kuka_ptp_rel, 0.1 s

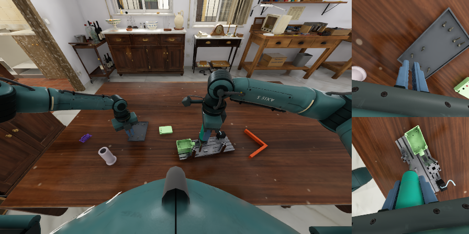R joints 83 38 -82 116 -94 95 -7, 389 -114 201, 0 1 -100, 100 -9 0, 36. L joints 94 37 -127 84 98 -56 -106, 504 249 46, 0 0 -100, 52 -85 0, 9. Torso joints 397. Base. Head 0 45. Camera 111 0 568, 71 0 -71, 0 -100 0

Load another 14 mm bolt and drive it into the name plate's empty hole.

R: PTP_REL {A1 -0.13, A2 0.11, A3 -0.07, A4 0.16, A5 -0.16, A6 -0.11, A7 0.05}
R: GRIP(0.4)
L: PTP_REL {A1 -0.11, A2 -0.03, A3 -0.02, A4 0.04, A5 -0.07, A6 0.08, A7 0.14}
L: GRIP(9.6)
